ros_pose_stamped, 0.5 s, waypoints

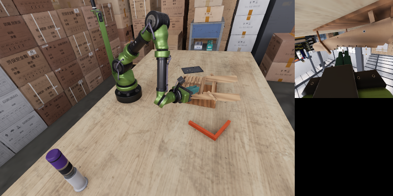R 295 -269 97, 98 13 -15, -13 99 -1, 6. Camera -134 -724 504, 27 76 -60, 91 -40 -10
pose: {position: {x: 0.2954, y: -0.2692, z: 0.0971}, orientation: {x: -0.056, y: 0.755, z: 0.038, w: 0.652}}
gripper: {position: 0.0061}

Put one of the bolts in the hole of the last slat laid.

pose: {position: {x: 0.2966, y: -0.2679, z: 0.0911}, orientation: {x: -0.056, y: 0.755, z: 0.038, w: 0.652}}
gripper: {position: 0.0000}
